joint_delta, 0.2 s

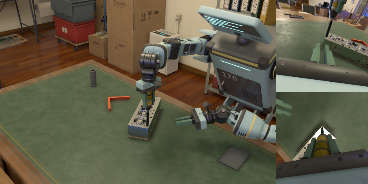R joints 133 6 -92 34 -81 97 -57, 687 -134 207, 0 4 -100, 100 -9 0, 32. L joints 82 29 -69 110 -1 -37 -122, 595 -23 116, 75 -63 -18, -64 -76 0, 12. Torso joints 334. Base. Camera 1561 674 918, -62 -62 -48, -72 70 2

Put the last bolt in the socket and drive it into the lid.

R501511500521500500510468 B500500500
